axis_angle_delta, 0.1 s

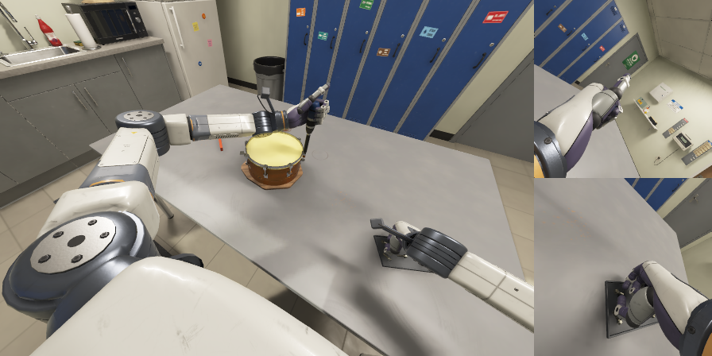R 507 -159 10, 0 0 -100, 100 -6 0, 4, tips 17 33 106, 18 62 108, 6 44 74, -10 40 66, -21 39 59. L 641 144 303, -1 -99 10, -99 -1 -17, 0, tips 66 -95 80, 22 -41 74, 5 -40 73, -11 -37 70, -28 -40 71. Base. Head 32 48. Camera 115 42 562, 57 36 -74, 54 -84 0

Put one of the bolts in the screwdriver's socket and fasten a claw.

right position: 0.1 0.0 0.0; gripper: 0.4; thumb: 0.0 0.0 0.0; index: 0.0 0.0 0.0; middle: 0.0 0.0 0.0; ring: 0.0 0.0 0.0; little: 0.0 0.0 0.0
left position: 0.2 0.1 -0.6; rotation: -0.78 0.62 0.07 0.8; thumb: -0.2 -0.1 0.0; index: 0.0 0.1 -0.3; middle: 0.0 -0.1 -0.5; ring: 0.0 -0.2 -0.4; little: 0.0 0.0 -0.2
base: 0.0 0.0 0.0
